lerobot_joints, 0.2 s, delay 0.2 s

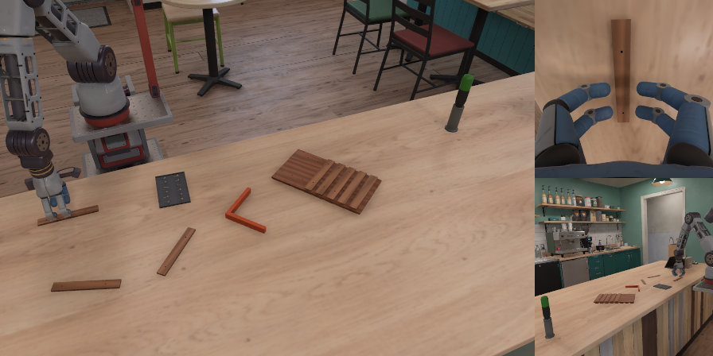R joints 25 33 124 2 24 -26, 707 -187 31, 0 2 -100, 100 -2 0, 32, tips 18 -24 131, 18 24 131, -18 24 130, -18 -24 130. Torso joints 355. Base. Camera 1758 40 928, -70 28 -66, 38 93 0
{"j1.pos": 25.2, "j2.pos": 32.6, "j3.pos": 123.7, "j4.pos": 2.2, "j5.pos": 24.3, "j6.pos": -26.1, "grip.pos": 25, "thumb_x.pos": 18.4, "thumb_y.pos": -23.8, "thumb_z.pos": 130.7, "index_x.pos": 18.4, "index_y.pos": 23.9, "index_z.pos": 130.6, "middle_x.pos": -18.4, "middle_y.pos": 23.6, "middle_z.pos": 130.3, "ring_x.pos": -18.4, "ring_y.pos": -23.6, "ring_z.pos": 130.3, "t1.pos": 355.0, "forward.pos": 0.0, "left.pos": 0.0, "turn_left.pos": 0.0}

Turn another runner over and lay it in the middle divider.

{"j1.pos": 24.9, "j2.pos": 35.8, "j3.pos": 124.1, "j4.pos": 0.7, "j5.pos": 20.2, "j6.pos": -24.5, "grip.pos": 25, "thumb_x.pos": 18.3, "thumb_y.pos": -23.9, "thumb_z.pos": 131.0, "index_x.pos": 18.4, "index_y.pos": 24.4, "index_z.pos": 130.8, "middle_x.pos": -18.4, "middle_y.pos": 24.2, "middle_z.pos": 130.7, "ring_x.pos": -18.4, "ring_y.pos": -24.2, "ring_z.pos": 130.7, "t1.pos": 355.0, "forward.pos": 0.0, "left.pos": 0.0, "turn_left.pos": 0.0}
